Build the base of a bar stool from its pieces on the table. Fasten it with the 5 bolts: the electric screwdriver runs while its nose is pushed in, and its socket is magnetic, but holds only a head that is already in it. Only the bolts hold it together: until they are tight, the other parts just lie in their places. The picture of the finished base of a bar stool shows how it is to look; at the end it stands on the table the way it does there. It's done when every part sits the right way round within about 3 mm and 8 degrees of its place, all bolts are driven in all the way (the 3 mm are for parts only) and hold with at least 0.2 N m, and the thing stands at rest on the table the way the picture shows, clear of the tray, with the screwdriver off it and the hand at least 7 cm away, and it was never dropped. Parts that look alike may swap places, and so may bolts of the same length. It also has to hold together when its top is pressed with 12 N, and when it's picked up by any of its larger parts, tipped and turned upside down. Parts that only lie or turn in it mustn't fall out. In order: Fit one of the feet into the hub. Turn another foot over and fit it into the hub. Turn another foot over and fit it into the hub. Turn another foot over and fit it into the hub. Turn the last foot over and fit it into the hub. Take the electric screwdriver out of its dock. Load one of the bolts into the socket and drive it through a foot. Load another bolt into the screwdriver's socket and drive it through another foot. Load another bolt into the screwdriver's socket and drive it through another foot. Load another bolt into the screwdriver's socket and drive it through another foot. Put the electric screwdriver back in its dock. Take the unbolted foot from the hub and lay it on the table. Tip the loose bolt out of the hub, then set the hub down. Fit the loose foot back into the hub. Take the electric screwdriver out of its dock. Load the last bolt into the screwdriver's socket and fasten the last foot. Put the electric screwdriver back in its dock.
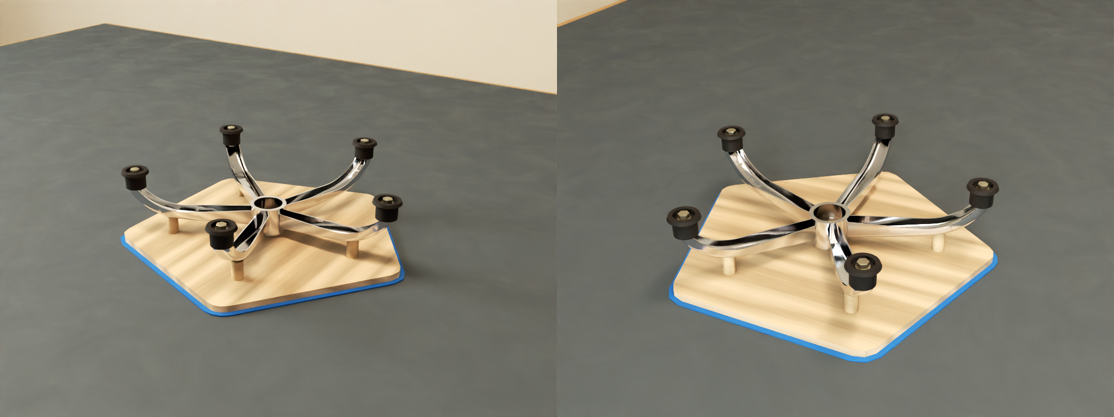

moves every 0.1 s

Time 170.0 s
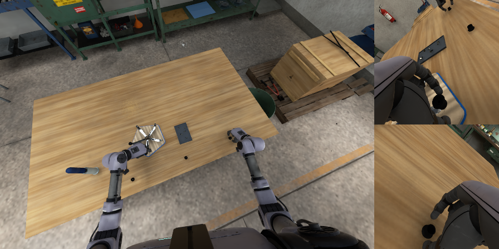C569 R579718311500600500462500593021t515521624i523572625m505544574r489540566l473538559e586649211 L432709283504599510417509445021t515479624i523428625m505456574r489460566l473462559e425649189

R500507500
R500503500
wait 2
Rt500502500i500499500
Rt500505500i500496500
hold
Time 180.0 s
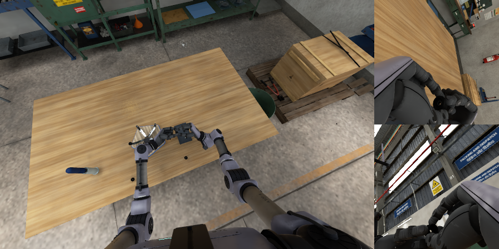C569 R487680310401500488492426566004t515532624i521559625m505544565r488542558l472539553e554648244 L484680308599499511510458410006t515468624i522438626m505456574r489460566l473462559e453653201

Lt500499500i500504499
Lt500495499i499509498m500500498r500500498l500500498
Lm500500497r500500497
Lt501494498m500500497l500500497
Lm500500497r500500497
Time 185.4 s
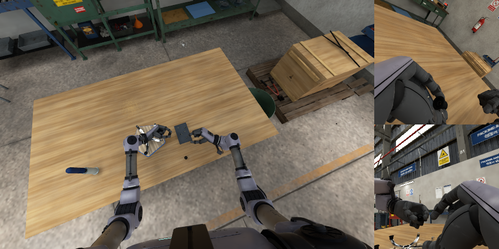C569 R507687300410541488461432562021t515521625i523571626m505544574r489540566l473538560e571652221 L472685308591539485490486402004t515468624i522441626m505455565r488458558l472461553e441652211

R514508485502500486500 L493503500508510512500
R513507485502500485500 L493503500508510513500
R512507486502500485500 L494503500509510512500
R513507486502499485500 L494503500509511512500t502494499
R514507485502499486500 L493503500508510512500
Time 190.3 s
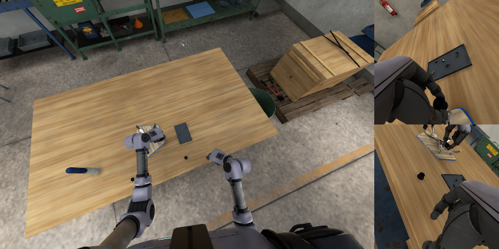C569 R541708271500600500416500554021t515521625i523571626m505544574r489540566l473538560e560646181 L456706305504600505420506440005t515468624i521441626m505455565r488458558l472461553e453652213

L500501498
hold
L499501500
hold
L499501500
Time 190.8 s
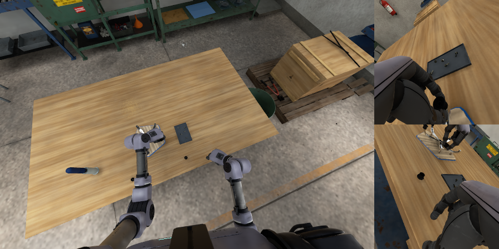C569 R541708271500600500416500554021t515521625i523571626m505544574r489540566l473538560e560646181 L456706304504600505420507440005t515468624i521441626m505455565r488458558l472461553e453652213

L500501500
hold
hold
hold
hold
hold
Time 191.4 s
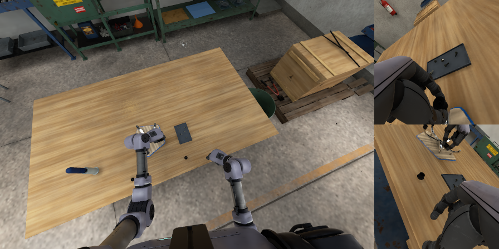C569 R541708271500600500416500554021t515521625i523571626m505544574r489540566l473538560e560646181 L456707304504600505420506440005t515468624i521441626m505455565r488458558l472461553e453652213

hold
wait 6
L500502500
L500503500
L500504500
L499503500t501495499i499505498
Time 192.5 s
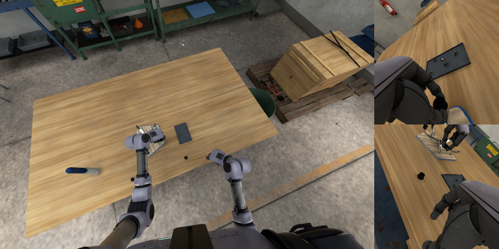C569 R541708271500600500416500554021t515521625i523571626m505544574r489540566l473538560e560646181 L456708304504600505420507440005t515468624i521441626m505455565r488458558l472461553e453652213

L499502500t501498499i500502499
Lt500501500i500499500
hold
Lt500501500i500499500
Lt500501500
Lt500503500i500497500
Lt500506500i501493500m500501502r500501502l500501502
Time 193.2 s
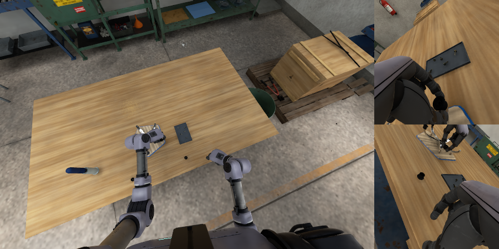C569 R541708271500600500416500554021t515521625i523571626m505544574r489540566l473538560e560646181 L456708304504600505420507440008t515470624i522439626m505455565r488458558l472461553e453652213

Lt500509500i501490500m500501505r500501505l500501504
Lm500500506r500501505l500501504
Lt500504500m500500506r500501505l500501504
hold
hold
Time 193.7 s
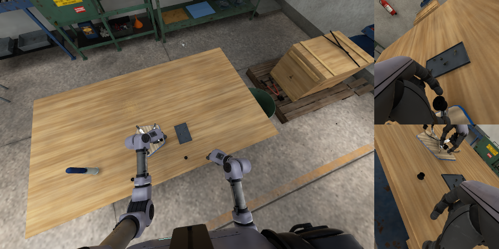C569 R541708271500600500416500554021t515521625i523571626m505544574r489540566l473538560e560646181 L456708304504600505420506440021t515479624i523429626m505456573r489460565l473462558e453652213

Lm500500501r500500501l500500501
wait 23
L500498501
L500495501
R500500499 L501489502499499499500
L501484502498498498500
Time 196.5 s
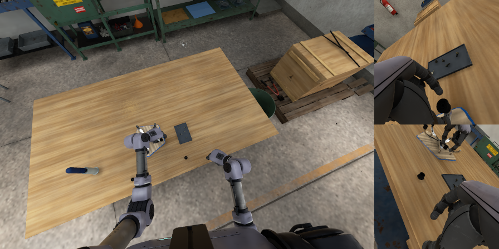C569 R541708270500600500416500554021t515521625i523571626m505544574r489540566l473538560e560646181 L456705305505600504421507440021t515479624i523429626m505456574r489460566l473462559e453652213

L499481501496496495500
R499499500 L498482501494494492500
L497485501492492490500
L496487501491491488500t500502500i500498500
L497488501491490487500t500503500i500496500
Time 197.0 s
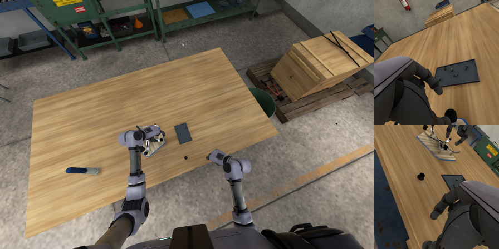C569 R541707270500600500416500554021t515521625i523571626m505544574r489540566l473538560e559646180 L456696305522597493431511429023t515480624i523428626m505456574r489460566l473462559e447652215

L497487501490490487500
L498488501490490487500
L498488501491490487500
L498488501491490487500
L498488500491490487500
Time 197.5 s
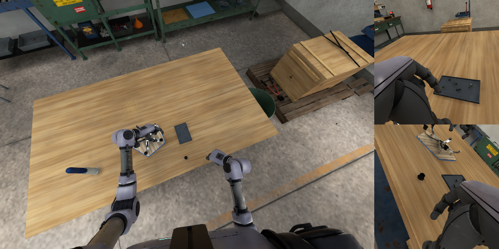C569 R541708270500600500416500554021t515521625i523571626m505544574r489540566l473538560e559646181 L455689305546587483448511415026t514482624i523425626m505456574r489460566l473462559e438651215

L498489501490490487500
L497489501490490487500
L498489501491490487500
L498489500491490487500
L498489500490490487500
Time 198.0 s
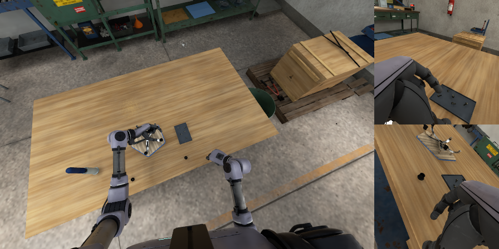C569 R541708270500600500416500554021t515521625i523571626m505544574r489540566l473538560e559646180 L455683305568570479466505406026t514482624i523425626m505456574r489460566l473462559e430650214

L498489500490490487500
L498489500491490487500
L498490500491490487500
L498489500491490488500
L498488499490490487500
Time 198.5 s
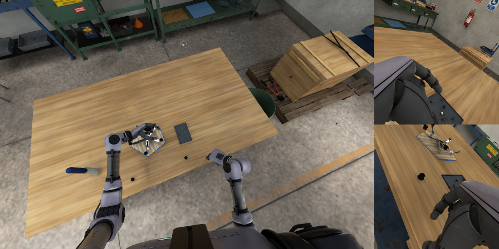C569 R541707270500600500416500554021t515521625i523571626m505544574r489540566l473538560e559646180 L455676306586549483484494401026t514482624i523425626m505456574r489460566l473462559e424649210

L498488499490489487500
L499489498491489487500
L500489498491490487500
L500489499491490487500
R500500500 L499489499490490487500
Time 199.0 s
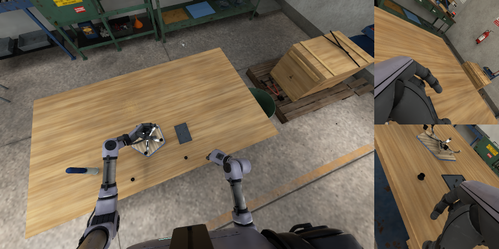C569 R541708270500600500416500554021t515521625i523571626m505544574r489540566l473538560e559646181 L455669305597525494500478402026t514482624i523425626m505456574r489460566l473462559e421648203

L499490498490490487500
L499489498491490487500
L499490499491490488500
L500491500492492489500
L500492499493493491500
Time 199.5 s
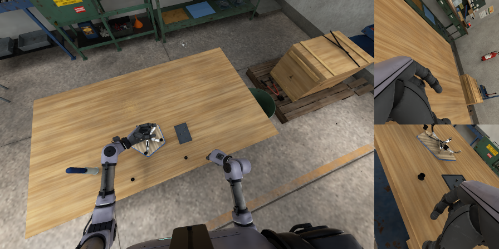C569 R541708270500600500416500554021t515521625i523571626m505544574r489540566l473538560e559646180 L454663305600503508509461408026t514482624i523425626m505456574r489460566l473462559e419648197

L500494499496495494500
L500497499498497497500
hold
hold
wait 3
B502503504
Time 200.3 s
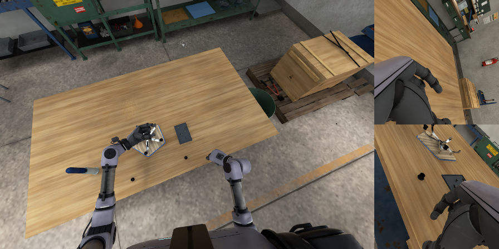C569 R541708270500600500416500554021t515521625i523571626m505544574r489540566l473538560e559646180 L454661305599500512511458410026t514482624i523425626m505456574r489460566l473462559e419648194

B509513516
B518526532
L496499502500500500500 B526538546
B530544553
L499500500 B530546556
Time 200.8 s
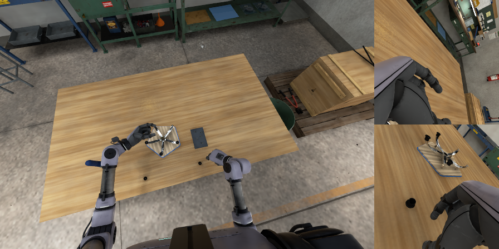C569 R537708274500600500415500553021t515521625i523571626m505544574r489540566l473538560e559647182 L450662308599500513512458410026t514482624i523425626m505456574r489460566l473462559e419649197

B527541551
B521531539
B512518522
hold
hold
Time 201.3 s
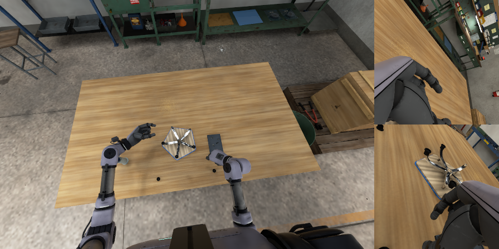C568 R542709271500600500416500555021t515521625i523571626m505544574r489540566l473538560e561647181 L456662306599500512510458410026t514482624i523425626m505456574r489460566l473462559e421649195

hold
R500500500500500500500
hold
R500500500 L500500500
hold
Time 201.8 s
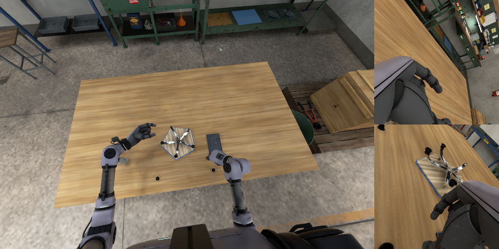C568 R543706267500600500416500554021t515521625i523571626m505544574r489540566l473538560e561645177 L456660302599499512511458410026t514482624i523425626m505456574r489460566l473462559e422646191

hold
hold
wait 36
R500500497500499500500
R501501492500497500500
R504504483500494500500
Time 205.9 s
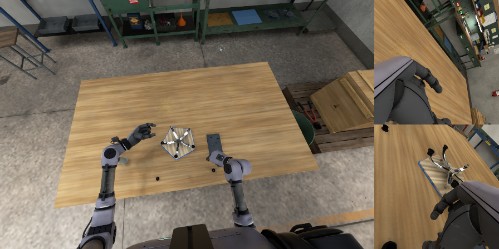C568 R543706265500600500414500552021t515521625i523571626m505544574r489540566l473538560e562644177 L456660302599500512511458410026t514482624i523425626m505456574r489460566l473462559e422646191

R506507474500491500500
R508510471500490500500
R508513475500491500500
R505516483500494500500
R501518492
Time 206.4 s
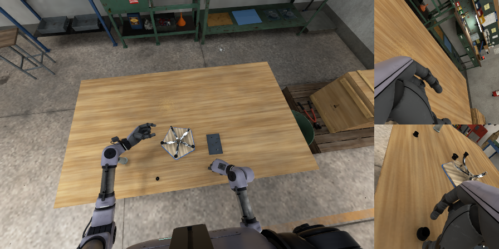C568 R547713253500600500408500539021t515521625i523571626m505544574r489540566l473538560e569640170 L456660302599499512511458410026t514482624i523425626m505456574r489460566l473462559e422646191

R499516498
R499511501
R501505500
hold
R500500500
Rt500502500
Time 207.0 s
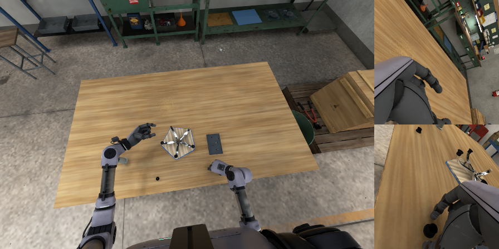C568 R547717253500600500408500539021t515521625i523571626m505544574r489540566l473538560e569641171 L456660302599499512511458410026t514482624i523425626m505456574r489460566l473462559e422646191

Rt500505500i500496500
Rt500506500i499495500
Rt500506500
Rt500506500i499495500
Rt500505500i500495500
